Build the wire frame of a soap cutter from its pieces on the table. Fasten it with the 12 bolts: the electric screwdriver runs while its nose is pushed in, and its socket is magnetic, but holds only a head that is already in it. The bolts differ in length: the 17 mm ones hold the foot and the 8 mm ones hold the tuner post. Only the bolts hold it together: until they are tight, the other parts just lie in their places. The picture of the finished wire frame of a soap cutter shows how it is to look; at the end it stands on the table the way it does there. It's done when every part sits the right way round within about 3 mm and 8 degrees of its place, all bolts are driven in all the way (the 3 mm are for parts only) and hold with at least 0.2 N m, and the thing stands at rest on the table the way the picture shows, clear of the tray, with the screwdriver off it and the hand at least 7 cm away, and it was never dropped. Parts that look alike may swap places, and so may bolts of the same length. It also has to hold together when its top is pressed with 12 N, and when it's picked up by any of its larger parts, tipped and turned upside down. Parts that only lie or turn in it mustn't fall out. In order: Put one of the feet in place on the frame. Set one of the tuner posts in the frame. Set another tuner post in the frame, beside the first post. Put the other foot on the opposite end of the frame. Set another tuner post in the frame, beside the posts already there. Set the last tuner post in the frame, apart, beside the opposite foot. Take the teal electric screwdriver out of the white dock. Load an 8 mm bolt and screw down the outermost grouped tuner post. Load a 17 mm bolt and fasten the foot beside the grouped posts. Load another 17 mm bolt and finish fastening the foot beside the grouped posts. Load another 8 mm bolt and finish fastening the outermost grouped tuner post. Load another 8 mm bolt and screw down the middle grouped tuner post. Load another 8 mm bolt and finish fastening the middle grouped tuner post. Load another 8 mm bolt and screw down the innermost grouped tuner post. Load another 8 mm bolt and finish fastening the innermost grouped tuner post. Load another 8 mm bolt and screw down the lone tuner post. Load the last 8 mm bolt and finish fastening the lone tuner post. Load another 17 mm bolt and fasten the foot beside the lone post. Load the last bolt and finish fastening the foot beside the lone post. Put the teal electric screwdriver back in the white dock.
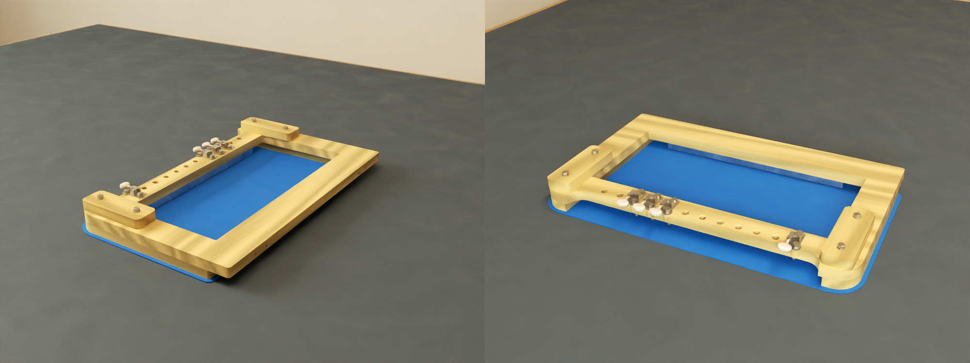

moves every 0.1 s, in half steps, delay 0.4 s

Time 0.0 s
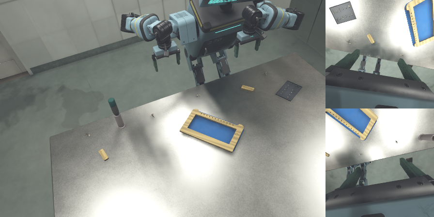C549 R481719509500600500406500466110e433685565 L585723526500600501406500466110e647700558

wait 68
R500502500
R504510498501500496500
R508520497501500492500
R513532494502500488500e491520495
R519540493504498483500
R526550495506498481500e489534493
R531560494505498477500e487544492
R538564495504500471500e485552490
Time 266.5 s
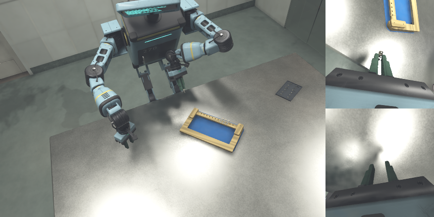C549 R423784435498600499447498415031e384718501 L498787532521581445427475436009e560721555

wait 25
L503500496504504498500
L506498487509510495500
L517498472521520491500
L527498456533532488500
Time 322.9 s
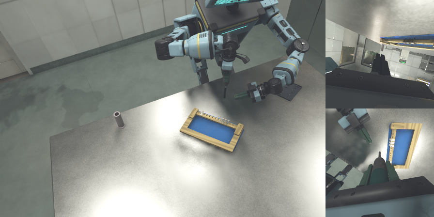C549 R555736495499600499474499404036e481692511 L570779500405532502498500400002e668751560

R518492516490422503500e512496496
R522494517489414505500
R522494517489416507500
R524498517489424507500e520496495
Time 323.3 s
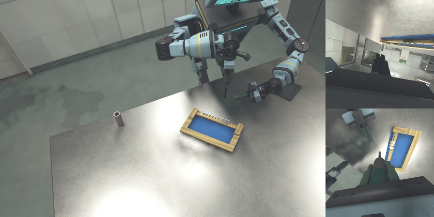C549 R557736496499600497492497400036e482693510 L570779500405532502498500400002e668751560

R531502522491438507500
R536504530493456505500
R534506532496476502500
R530506528500490500500
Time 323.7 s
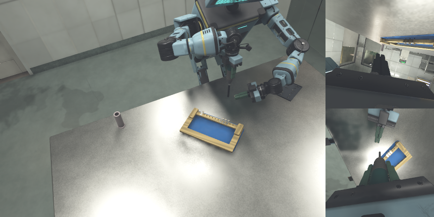C549 R561735500499599488556490418036e486692509 L570779500405532502498500400002e668751560

R521504522
R512502513500500500500
R505500507
R502500504
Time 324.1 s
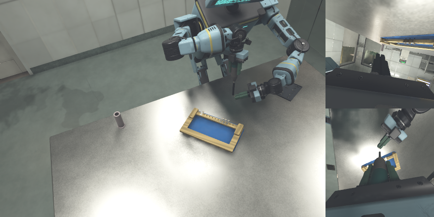C549 R568736505500599483577489437036e491692508 L570779500405532502498500400002e669751560

R502500502
R502500502
R502498502
hold
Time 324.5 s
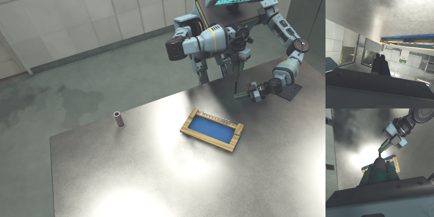C549 R571737508500599483577489438036e495691507 L570779500405532502498500400002e669751560

hold
hold
hold
hold
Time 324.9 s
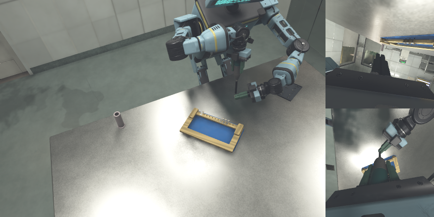C549 R572737508500599483577489438036e495691507 L570779500405532502498500400002e669751560

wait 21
R500500500
R498502496
R495504495
R493506493e490500501
R491508493
R494506497
R498504500 L500500500
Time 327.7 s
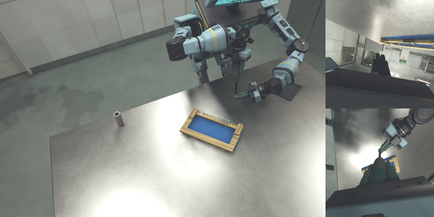C549 R571738508500599483577489438036e495692507 L570779500405532502498500400002e669751560

R500502500 L500498500
R500502500
R500500498
R499498492504504499500
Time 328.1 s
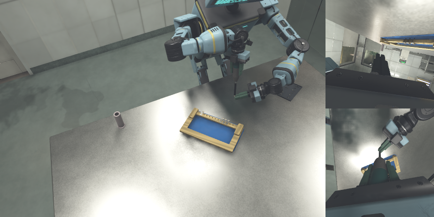C549 R570740507500599483577489438036e493692507 L570779500405532502498500400002e668751560

R500498484512508498500
R501498478518514500500
R501496476520518499500
R501496480516524498500
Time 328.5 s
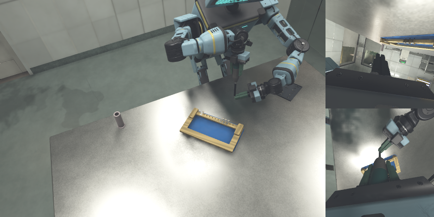C549 R570740506500599484577489437036e493693507 L570779500405532502498500400002e668750560

R500498486510536499500
R499498494506544499500e498492502
R500498498502548500500
R498498500500550500500
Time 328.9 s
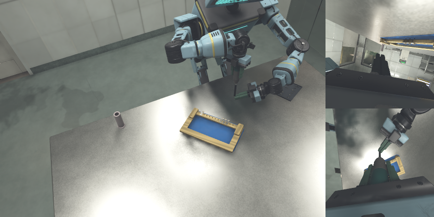C549 R570740502500600495571497430036e493695506 L570779500405532502498500400002e668750560

R498500500500552500500
R500500500500554500500e497490504
R500498500500554500500
R500498500500554500500
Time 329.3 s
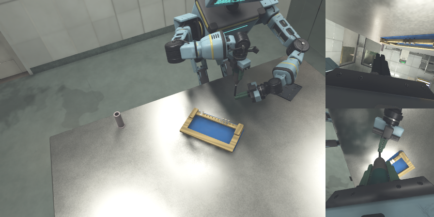C549 R570740500501600500547500412036e493694506 L570779500405532502498500400002e668750560

R500498500500552500500
R500500500500550500500e499486506
R500498502498550500500
R500496502498544500500
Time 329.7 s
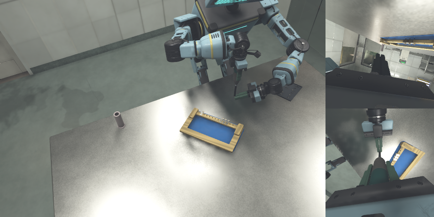C549 R570740500501600500509500400036e493693507 L570779500405532502498500400002e668750560

R500496500498530500500
hold
R500500498500500500500
R500498500500494500500
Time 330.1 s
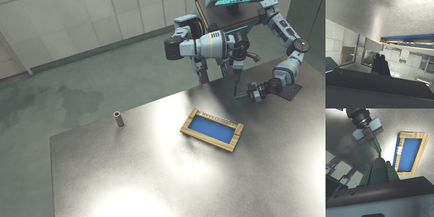C549 R570740501501600499467500406036e492690508 L570779500405532502498500400001e669751560

hold
R500496500498498500500
R500496500
hold
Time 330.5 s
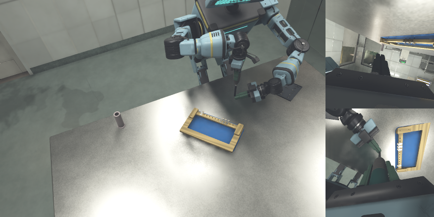C549 R570740500501600500459500409036e492690508 L570779500405532502498500400001e669751560

R500496500
hold
hold
hold
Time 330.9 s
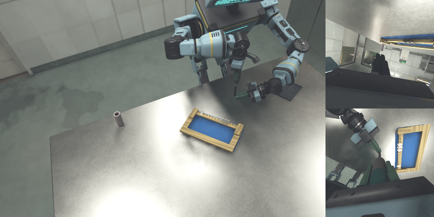C549 R570740501501600499460500408036e493690508 L570779500405532502498500400001e669751560

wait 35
L500502500500500500514
L500502500500500500507
hold
hold
hold
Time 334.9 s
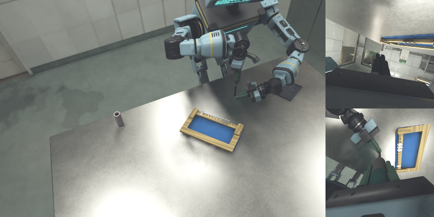C549 R570740501501600499460500408036e493690508 L570779500405532502498500400003e669751560

R500494500 L508496501
R500488498 L518492500
R497486490 L536490501498500498500
R491492479 L553490505495500495500
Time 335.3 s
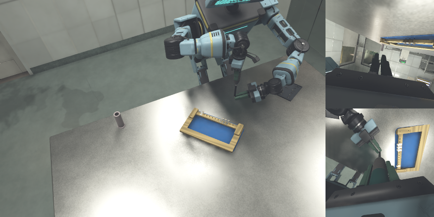C549 R570740500501600499460499408036e493690508 L570779500405532502498500400008e668751560

R483504462 L572494513492502483500e553462521
R473518447 L586502523486506472500
R465532430 L597512534479508460500
R460540421e477526497 L602522541476512453500e565428536
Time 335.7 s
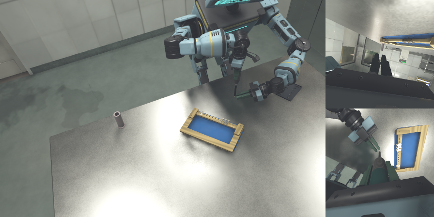C549 R569738499501600499460499408036e492690508 L576778500405533501498499400008e674749563

R460542421 L605524545475514447500
R464538426 L605526545477516445500
R470538439 L604526543479518446500
R478534454 L604524541483520448500e530442532
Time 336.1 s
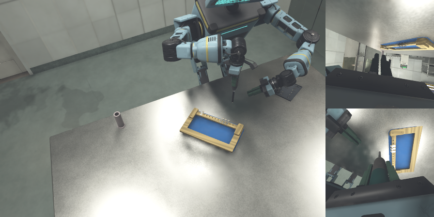C549 R564742489501600499461500408036e489694507 L592779505413550500494490401008e684741567

R488532471 L604522541485522447500
R494526485 L604522543487524445500
R497518494 L605522545489524443500e518454528
R500506498 L604518543491524443500
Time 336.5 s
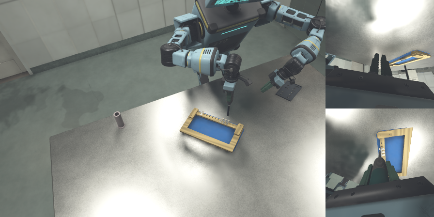C549 R556752472501600499460500408036e486701506 L617785515442581496474477406008e697723578

R500500500 L600520538493524448500
R500500500 L587524533496522454500
L566530526500516466500e503492506
Re502494502 L540532515501510478500
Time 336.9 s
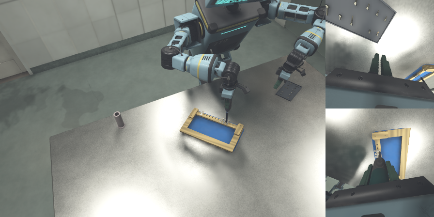C549 R555757468501600499461499408036e486703506 L639789525478597494451484415008e701714584

L519528508
L506518503499500496500
L502512502
hold
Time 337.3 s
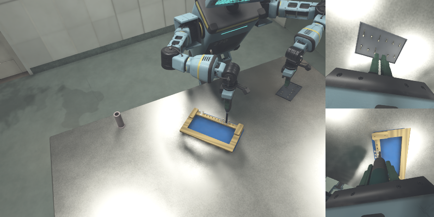C549 R555758468501600499461500408036e486703506 L656795531506600493437498423008e702712587

hold
hold
hold
hold
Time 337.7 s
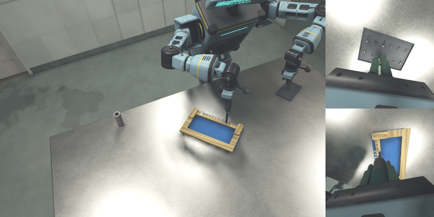C549 R555758468501600499461499408036e486702506 L658798532509599493436500423008e702714587

hold
hold
hold
hold
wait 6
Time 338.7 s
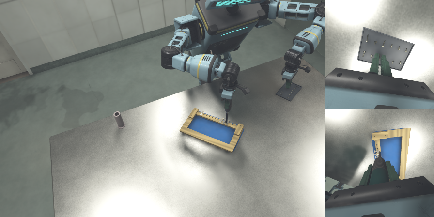C549 R555758468501600499461499408036e486702506 L658798532509599493436500423008e702714586

hold
hold
hold
hold
hold
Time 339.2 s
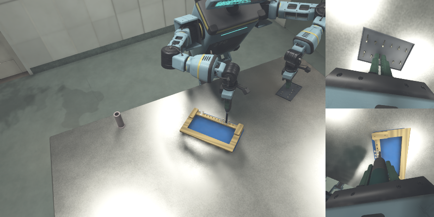C549 R555758468501600499461499408036e486702506 L658798532509599493436500423008e702714586

hold
hold
hold
hold
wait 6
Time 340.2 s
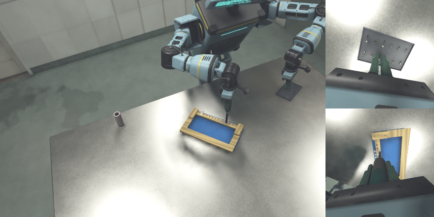C549 R555758468501600499461499408036e486702506 L658798532509599493436500423008e702714586

hold
hold
hold
hold
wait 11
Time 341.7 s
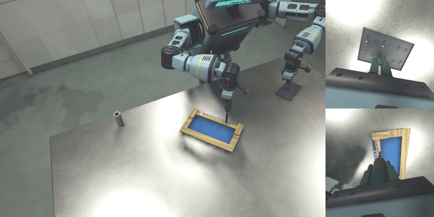C549 R555758468501600499461499408036e486702506 L658798532509599493436500423008e702714586

hold
hold
hold
hold
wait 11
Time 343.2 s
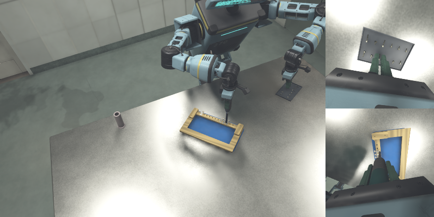C549 R555758468501600499461499408036e486702506 L658798532509599493436500423008e702714586

hold
hold
hold
hold
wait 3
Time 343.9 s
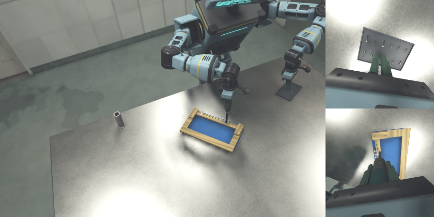C549 R555758468501600499461499408036e486702506 L658798532509599493436500423008e702714586

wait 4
R500500500 L500502500
R502502502 L502506500
R502502502 L502510500
R500502502 L502512500
R500502500 L500514500
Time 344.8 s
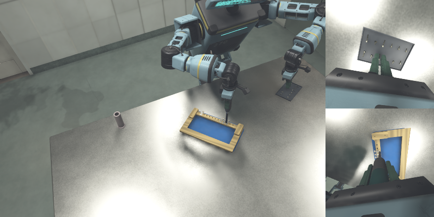C549 R555758468501600499461499408036e486702506 L658798532509599493436500423008e702714586

R500502500 L500510500
R500502500 L500506500
R500502500
hold
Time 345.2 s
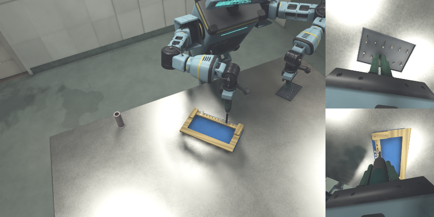C549 R555759469501600499461499408036e486703506 L658801531509599493436500423008e702715586

hold
R500500500 L500502500500500500493
hold
hold
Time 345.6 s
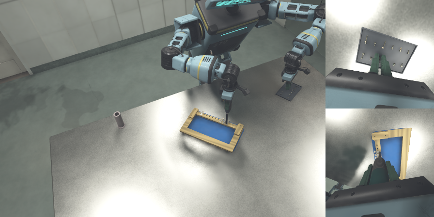C549 R555760469501600499461499408036e486703506 L658802531509599493436500423007e702715586

hold
hold
hold
hold
